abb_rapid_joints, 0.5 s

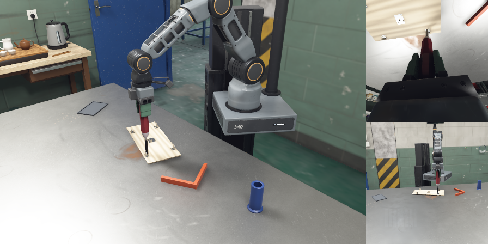R joints 67 25 100 0 55 1, 240 -425 963, 0 0 -100, 93 36 0, 28. Torso joints 480. Base. Camera 1313 -375 1477, -88 8 -47, 9 100 -2
MoveAbsJ [67.1,24.9,99.8,0.3,55.1,1.4], vmax, fine, tool0;
g_MoveTo 28.4;
Set_torso [480.2];
Set_base [0.0,0.0,0.0];

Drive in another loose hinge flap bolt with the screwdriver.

MoveAbsJ [67.1,24.9,99.8,-0.1,55.0,1.7], vmax, fine, tool0;
g_MoveTo 0.0;
